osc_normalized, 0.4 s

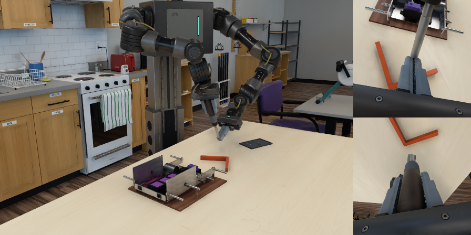R 503 -103 259, -15 40 -90, -77 -63 -15, 30. L 475 -29 115, 27 -75 -60, -94 -34 0, 2. Base. Camera 1646 -928 602, -84 48 -26, 50 87 -2

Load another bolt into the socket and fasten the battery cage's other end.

[0.005, 0.002, 0.002, -0.139, 0.360, -0.830, 1.00, 0.002, -0.001, 0.003, 0.000, 0.000, 0.000, 1.00, 0.000, 0.000, 0.000]
